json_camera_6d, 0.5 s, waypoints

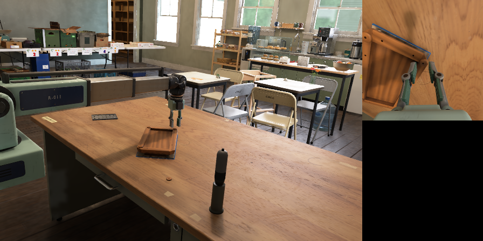R -32 18 1593, -6 95 31, 88 -9 46, 29. Base. Camera 578, 6 -95 -31
{"arm": {"position": [-0.032, 0.018, 1.593], "rotation": [-0.468, -0.298, 0.832, 0.882, -0.094, 0.462], "gripper": 0.029}, "base": [0.000, 0.000, 0.000]}

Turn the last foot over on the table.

{"arm": {"position": [-0.036, 0.042, 1.411], "rotation": [-0.379, -0.309, 0.872, 0.923, -0.066, 0.378], "gripper": 0.032}, "base": [0.000, 0.000, 0.000]}
